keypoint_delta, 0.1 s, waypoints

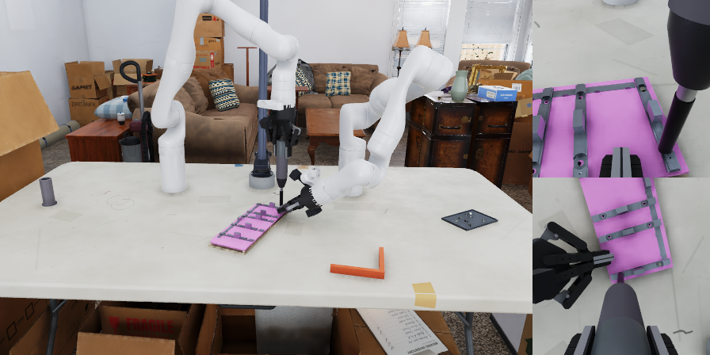R 52 367 1316, 0 100 1, -75 -1 66, 38. L 57 547 1267, -69 54 48, 57 0 82, 0. Camera 585, 0 33 94, 100 0 0

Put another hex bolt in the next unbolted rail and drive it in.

R502484502493500506507500492 L500502499502501504497501496
